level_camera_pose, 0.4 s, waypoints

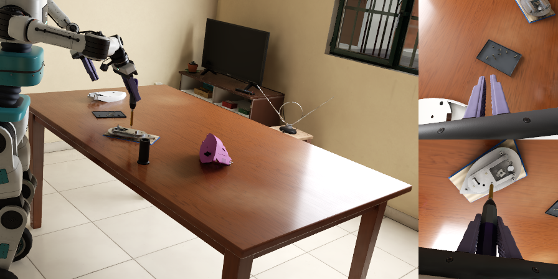R -257 552 2086, 36 89 28, -61 0 79, 29. L -507 571 2432, 51 83 -23, -42 0 -91, 11. Base. Camera 726, 4 32 95, 99 -12 0
R436638771536589528439500579029 L373643858551583477458500409011 B500500500

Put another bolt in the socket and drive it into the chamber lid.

R436639771536589528439500579019
